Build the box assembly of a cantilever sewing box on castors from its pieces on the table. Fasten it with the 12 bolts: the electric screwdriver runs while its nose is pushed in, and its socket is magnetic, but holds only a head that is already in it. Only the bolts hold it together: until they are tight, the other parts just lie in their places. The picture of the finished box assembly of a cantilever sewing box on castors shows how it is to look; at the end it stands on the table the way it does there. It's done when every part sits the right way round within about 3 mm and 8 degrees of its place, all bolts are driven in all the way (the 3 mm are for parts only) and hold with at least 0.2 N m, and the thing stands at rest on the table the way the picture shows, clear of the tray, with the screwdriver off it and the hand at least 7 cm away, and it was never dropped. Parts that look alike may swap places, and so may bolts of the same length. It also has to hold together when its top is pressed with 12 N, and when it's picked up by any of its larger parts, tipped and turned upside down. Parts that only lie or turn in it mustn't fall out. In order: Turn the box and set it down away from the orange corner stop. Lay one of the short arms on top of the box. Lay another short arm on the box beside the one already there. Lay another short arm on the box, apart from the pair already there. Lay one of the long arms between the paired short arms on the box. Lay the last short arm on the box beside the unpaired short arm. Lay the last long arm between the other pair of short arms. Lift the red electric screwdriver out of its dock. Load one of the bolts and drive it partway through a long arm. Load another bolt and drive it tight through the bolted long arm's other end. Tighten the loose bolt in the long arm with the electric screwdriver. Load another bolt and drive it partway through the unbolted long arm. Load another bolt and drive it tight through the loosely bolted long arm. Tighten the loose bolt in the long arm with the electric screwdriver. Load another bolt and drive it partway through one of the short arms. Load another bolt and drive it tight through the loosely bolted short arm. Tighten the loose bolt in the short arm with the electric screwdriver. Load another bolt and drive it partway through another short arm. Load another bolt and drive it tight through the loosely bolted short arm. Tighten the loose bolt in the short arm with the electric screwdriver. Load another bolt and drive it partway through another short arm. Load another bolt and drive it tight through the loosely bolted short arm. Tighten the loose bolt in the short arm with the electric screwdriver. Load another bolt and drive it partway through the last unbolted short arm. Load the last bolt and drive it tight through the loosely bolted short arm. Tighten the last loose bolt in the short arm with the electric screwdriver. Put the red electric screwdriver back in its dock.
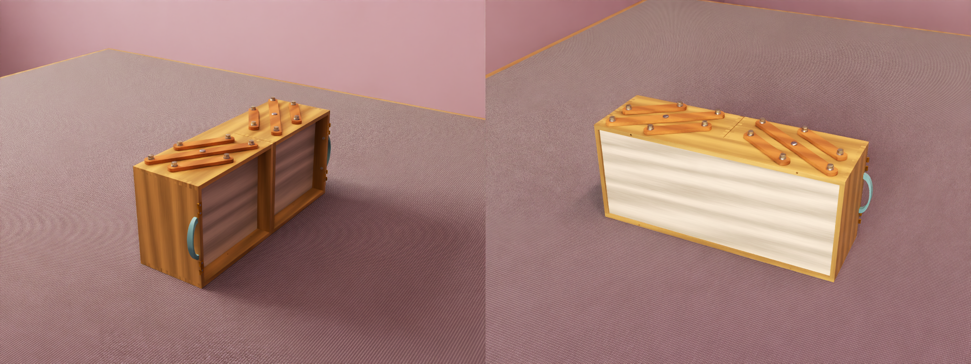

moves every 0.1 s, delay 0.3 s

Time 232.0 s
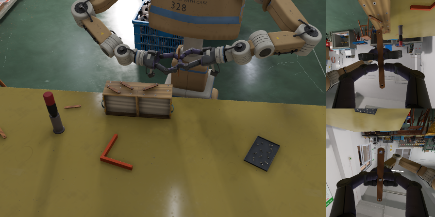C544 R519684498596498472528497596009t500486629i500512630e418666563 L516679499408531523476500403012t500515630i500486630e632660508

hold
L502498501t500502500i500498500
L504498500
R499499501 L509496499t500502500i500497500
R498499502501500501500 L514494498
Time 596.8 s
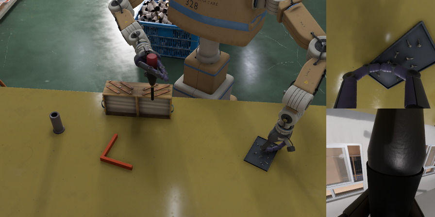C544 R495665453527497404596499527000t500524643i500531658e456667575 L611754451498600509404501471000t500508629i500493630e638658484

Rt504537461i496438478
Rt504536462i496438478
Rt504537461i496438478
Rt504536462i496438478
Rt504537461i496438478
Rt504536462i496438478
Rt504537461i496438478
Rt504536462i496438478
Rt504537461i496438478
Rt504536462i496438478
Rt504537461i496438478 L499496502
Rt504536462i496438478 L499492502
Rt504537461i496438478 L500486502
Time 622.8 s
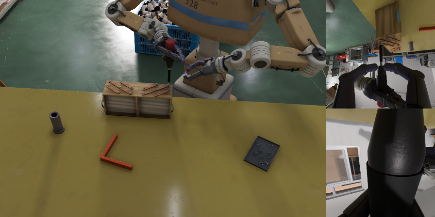C544 R511677494527498404596498527000t500524643i500531658e448685598 L524699506421550535460500409011t500514630i500486631e634668486

Rt505537461i496438478
Rt505536462i496438478
Rt505537461i496438478
Rt505536462i496438478
Rt505537461i496438478
Rt505536462i496438478
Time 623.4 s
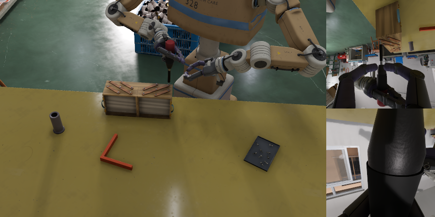C544 R511677494527498404596498527000t500524643i500531658e448685598 L524699506421550535459500409011t500514630i500486631e634668486

Rt505537461i496438478
Rt505536462i496438478
Rt505537461i496438478
Rt505536462i496438478
Rt505537461i496438478
Rt505536462i496438478
Rt505537461i496438478
Rt505536462i496438478
Rt505537461i496438478
Rt505536462i496438478
Rt505537461i496438478
Rt505536462i496438478
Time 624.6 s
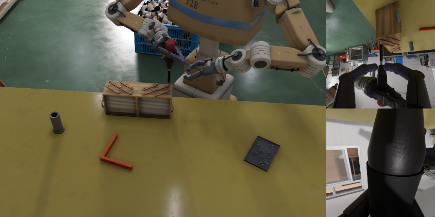C544 R511677494527498404596498527000t500524643i500531658e448685598 L524699506421550535459500409011t500514630i500486631e634668486

Rt505537461i496438478
Rt505536462i496438478
R500499502t505537461i496438478
R500499503t505536462i496438478
R499500504t505537461i496438478
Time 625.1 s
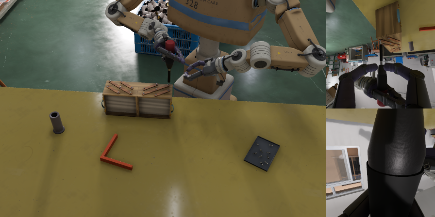C544 R511677494527498404596498527000t500524643i500531658e448685598 L524699506421550535459500409011t500514630i500486631e634668486

R499500504t505536462i496438478
R500500503t505537461i496438478
R500500501t505536462i496438478
R500501501t505537461i496438478
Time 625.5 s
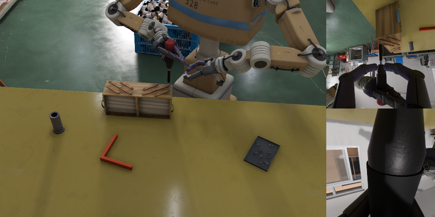C544 R511678495527498404596499527000t500524643i500531658e448685599 L524699506421550535459500409011t500514630i500486631e634668486

Rt505536462i496438478
R501500502t505537461i496438478
Rt505536462i496438478
Rt505537461i496438478
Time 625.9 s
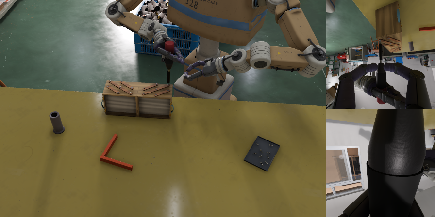C544 R511678495527498404596498527000t500524643i500531658e448685599 L524699506421550535459500409011t500514630i500486631e634668486

R500498501t505536462i496438478
Rt505537461i496438478
Rt505536462i496438478
Rt505537461i496438478
Rt505536462i496438478
Rt505537461i496438478
Rt505536462i496438478
Rt505537461i496438478
Rt505536462i496438478
Rt505537461i496438478
Rt505536462i496438478
Rt505537461i496438478
Rt505536462i496438478
Rt505537461i496438478
Rt505536462i496438478
Rt505537461i496438478
Rt505536462i496438478
Rt505537461i496438478
Rt505536462i496438478
Rt505537461i496438478
Rt505536462i496438478
R500499502t505537461i496438478
Rt505536462i496438478
R499500502t505537461i495438478
Rt505536462i495438478
Rt505537461i495438478
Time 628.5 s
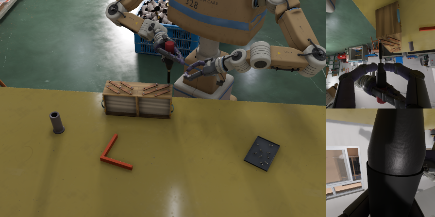C544 R511679495527498404596498527000t500524643i500531658e448686599 L524699506421550535459500409011t500514630i500486631e634668486

R500499501t505536462i495438478
R500500501t505537461i495438478
R501500501t505536462i495438478
R501500501t505537461i495438478
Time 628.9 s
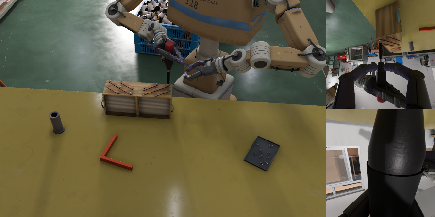C544 R511679495527498404596498527000t500524643i500531658e448686600 L524699506421550535459500409011t500514630i500486631e634668486

Rt505536462i495438478
R500499502t505537461i495438478
Rt505536462i495438478
Rt505537461i495438478
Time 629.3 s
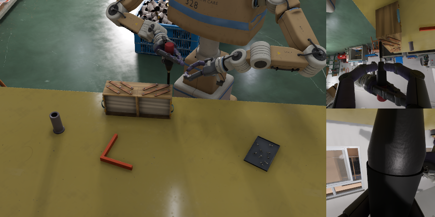C544 R511680495527498404596498527000t500524643i500531658e448686600 L524699506421550535459500409011t500514630i500486631e634668486

Rt505536462i495438478
Rt505537461i495438478
Rt505536462i495438478
Rt505537461i495438478
Rt505536462i495438478
Rt505537461i495438478
Rt505536462i495438478
Rt505537461i495438478
Rt505536462i495438478
Rt505537461i495438478
Rt505536462i495438478
Rt505537461i495438478
Rt505536462i495438478
Rt505537461i495438478
Rt505536462i495438478
Rt505537461i495438478
Rt505536462i495438478
Rt505537461i495438478
Rt505536462i495438478
Rt505537461i495438478
Rt505536462i495438478
Rt505537461i495438478
Rt505536462i495438478
Rt505537461i495438478
Rt505536462i495438478
Rt505537461i495438478
Rt505536462i495438478
Rt505537461i495438478
Rt505536462i495438478
Rt505537461i495438478
Rt505536462i495438478
Rt505537461i495438478
Rt505536462i495438478
Rt505537461i495438478
Rt505536462i495438478
Rt505537461i495438478
Rt505536462i495438478
Rt505537461i495438478
Rt505536462i495438478
Rt505537461i495438478
Rt505536462i495438478
Rt505537461i495438478
Rt505536462i495438478
Rt505537461i495438478
Rt505536462i495438478
Rt505537461i495438478
Rt505536462i495438478
Rt505537461i495438478
Rt505536462i495438478
Rt505537461i495438478
Rt505536462i495438478
Rt505537461i495438478
Rt505536462i495438478
Rt505537461i495438478
Rt505536462i495438478
Rt505537461i495438478
Rt505536462i495438478
Rt505537461i495438478
R500500502t505536462i495438478
R500502502500500500500t505537461i495438478
R500504502499500500500t505536462i495438478
R500505501t505537461i495438478
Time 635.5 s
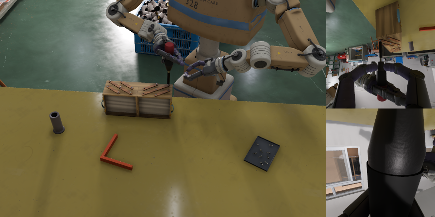C544 R511680495527498404596498527000t500524643i500531658e448686600 L524699506421550535459500409011t500514630i500486631e634668486

R499504501499500500500t505536462i495438478
R499503501t505537461i495438478
Rt505536462i495438478
Rt505537461i495438478
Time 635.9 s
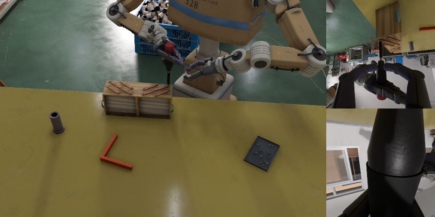C544 R511681495527498404596498527000t500524643i500531658e449687600 L524699506421550535459500409011t500514630i500486631e634668486

R500502501t505536462i495438478
Rt505537461i495438478
Rt505536462i495438478
Rt505537461i495438478
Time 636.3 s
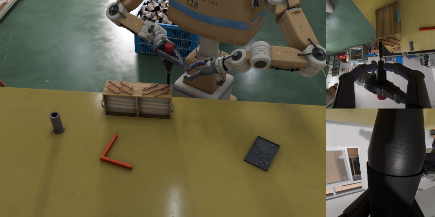C544 R511681495527498404596498527000t500524643i500531658e449687600 L524699506421550535459500409011t500514630i500486631e634668486

Rt505536462i495438478
Rt505537461i495438478
Rt505536462i495438478
Rt505537461i495438478
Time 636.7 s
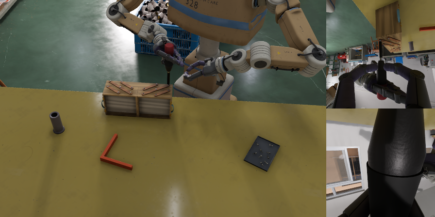C544 R511681495527498404596498527000t500524643i500531658e449687600 L524699506421550535459500409011t500514630i500486631e634668486

Rt505536462i495438478
Rt505537461i495438478
R500502501500500500500t505536462i495438478
R500501501t505537461i495438478
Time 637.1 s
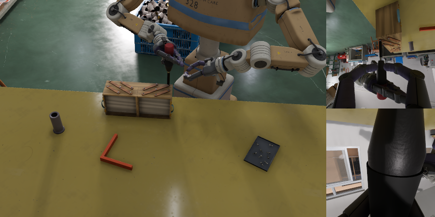C544 R511681495527498404596498527000t500524643i500531658e449687600 L524699506421550535459500409011t500514630i500486631e634668486

R500499501t505536462i495438478
R500498501500500501500t505537461i495438478
Rt505536462i495438478
Rt505537461i495438478
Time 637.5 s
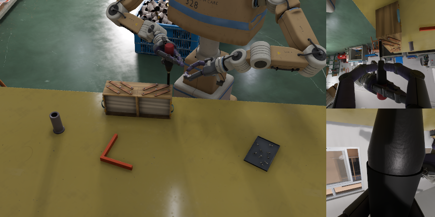C544 R511681495527499404596498528000t500524643i500531658e449686600 L524699506421550535459500409011t500514630i500486631e634668486

Rt505536462i495438478
Rt505537461i495438478
Rt505536462i495438478
Rt505537461i495438478
Rt505536462i495438478
Rt505537461i495438478
Rt505536462i495438478
Rt505537461i495438478
Rt505536462i495438478
Rt505537461i495438478
Rt505536462i495438478
Rt505537461i495438478
Rt505536462i495438478
Rt505537461i495438478
Rt505536462i495438478
Rt505537461i495438478
Rt505536462i495438478
Rt505537461i495438478
Rt505536462i495438478
Rt505537461i495438478
Rt505536462i495438478
Rt505537461i495438478
Rt505536462i495438478
Rt505537461i495438478
Rt505536462i495438478
Rt505537461i495438478
Rt505536462i495438478
Rt505537461i495438478
Rt505536462i495438478
Rt505537461i495438478
Rt505536462i495438478
Rt505537461i495438478
Rt505536462i495438478
Rt505537461i495438478
Rt505536462i495438478
Rt505537461i495438478
Rt505536462i495438478
Rt505537461i495438478
Rt505536462i495438478
Rt505537461i495438478
Rt505536462i495438478
Rt505537461i495438478
Rt505536462i495438478
Rt505537461i495438478
Rt505536462i495438478
Rt505537461i495438478
Rt505536462i495438478
Rt505537461i495438478
Rt505536462i495438478
Rt505537461i495438478
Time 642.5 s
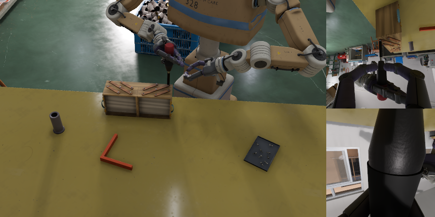C544 R511681495527499404596499527000t500524643i500531658e448686600 L524699506421550535459500409011t500514630i500486631e634668486

Rt505536462i495438478
Rt505537461i495438478
Rt505536462i495438478
Rt505537461i495438478
Rt505536462i495438478
Rt505537461i495438478
Rt505536462i495438478
Rt505537461i495438478
Rt505536462i495438478
Rt505537461i495438478
Rt505536462i495438478
Rt505537461i495438478
Rt505536462i495438478
Rt505537461i495438478
Rt505536462i495438478 L502500500501499499500
Rt505537461i495438478 L506502497503496495500
R500498501t505536462i495438478 L512506492507492490500t500499500
R499499501500500499500t505537461i495438478 L522511485513487484500
R498500498502500498500t505536462i495438478 L530515479518482479500i500501500
R494502494506500496500t505537460i495438478 L536517476519478476500
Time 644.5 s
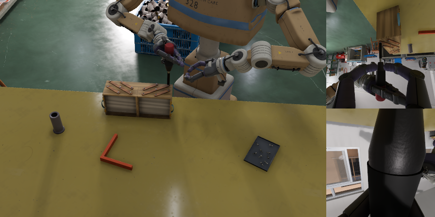C544 R511681495527499404596499527000t500524643i500531658e448686600 L526700504422552534463505407011t500514630i500486631e635668486

R491504489509500493500t505536462i495438478 L537519474519476475500i500501499
R488506486512500491500t505536462i495438478 L535519475518474475500t500498499i500503498
R488508484514500490500t505536462i495438478 L534519476517473476500
R487510484514500490500t505537461i495438478 L536519475516471476500
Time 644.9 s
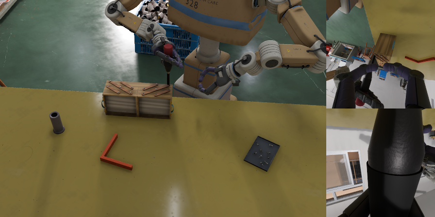C544 R509682492527504404596493527000t500524643i500531658e448685599 L539707495431566529495536407009t500513630i500487631e640664487

R487510486514500491500t505537461i495438478 L536519474514470477500
R489509488512500492500t505537461i495438478 L537518474513468477500t500499500i500501500e502487497
R492506491509500493500t505536462i495438478 L537518475511467478500e502482496
R495499496506499496500t505537461i495438478 L537517474509466479500t500500501i500499502e500483496
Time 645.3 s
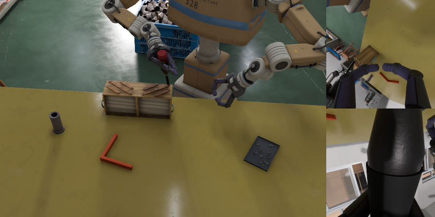C544 R504686485529518406594475524000t500524643i500531658e445678595 L555716484445580523544551426005t500512629i500489629e643660487

R498492499t505536462i495438478 L536517475507466480500e497486496
R499488500t505537461i495438478 L535518475506465481500e495488496
R499484498499500501500t505536462i495438478 L535519474504464482500e493490496
R498482492497500502500t505537461i495438478 L535518474502463483500e492492496
